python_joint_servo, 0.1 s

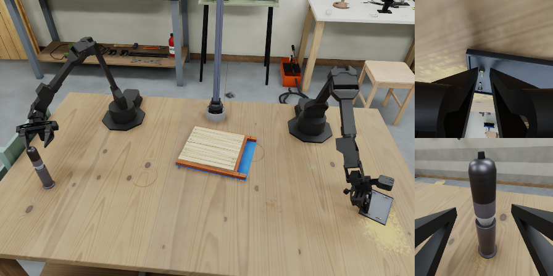R joints -49 11 119 92 64 52, 473 -665 165, 91 33 -26, 34 -94 0, 60. L joints -7 25 102 -42 37 -92, 541 609 19, 31 44 -84, -88 46 -9, 13. Camera 1300 84 1005, -74 -7 -66, -10 100 0
right.servo_j([-0.855, 0.199, 2.069, 1.599, 1.125, 0.915])
right.gripper.move(0.060)
left.servo_j([-0.120, 0.445, 1.781, -0.726, 0.642, -1.612])
left.gripper.move(0.013)

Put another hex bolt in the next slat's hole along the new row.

left.servo_j([-0.119, 0.445, 1.784, -0.734, 0.638, -1.602])
